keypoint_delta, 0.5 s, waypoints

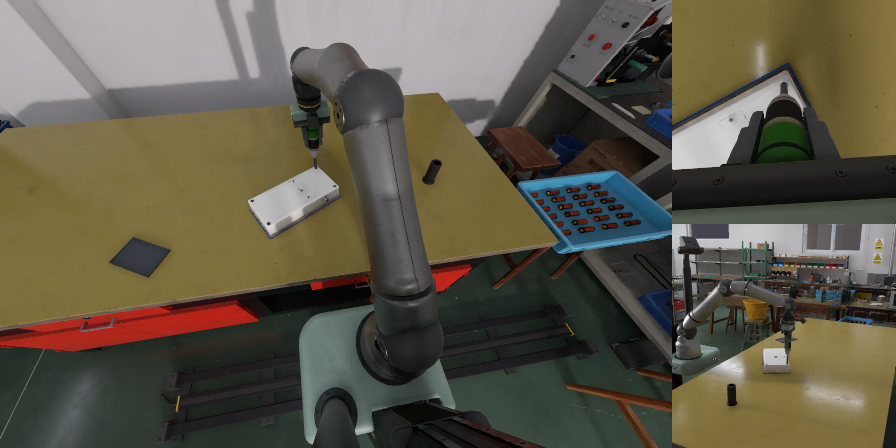R -77 474 650, 0 100 0, 97 0 26, 37. Base. Camera 643, 0 83 55, 100 0 0

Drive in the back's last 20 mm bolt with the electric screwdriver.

R500504501534501507465501489 B500500500
